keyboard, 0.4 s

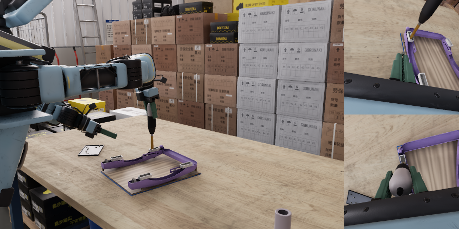R -93 307 1386, 17 98 12, 57 0 -82, 35. L -262 396 1378, 86 47 21, 31 -15 -94, 2. Base. Camera 514, 0 22 98, 100 2 0

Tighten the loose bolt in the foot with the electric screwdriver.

R> r6 x35 L> d9 r7 s8 i9 e4 l3 x2
